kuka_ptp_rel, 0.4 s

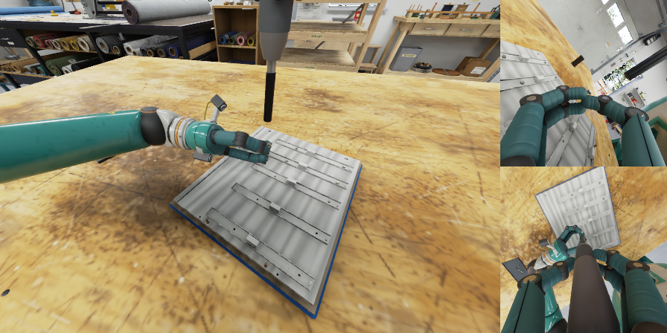R joints 112 28 -78 87 -72 90 30, 401 57 291, -4 -2 -100, -60 -80 4, 21, tips 0 -18 143, 12 21 146, -12 19 146. L joints 30 38 -37 82 -42 61 -142, 404 44 95, -5 -100 -2, -65 1 76, 0, tips 0 5 129, 12 -4 130, -12 -4 130. Torso joints 480. Base. Head 15 45. Camera 187 21 277, 68 18 -71, 26 -97 0

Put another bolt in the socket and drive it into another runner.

R: PTP_REL {A1 -0.46, A2 0.17, A3 -0.04, A4 0.80, A5 -0.92, A6 -0.39, A7 -2.53}
R: GRIP(5.5)
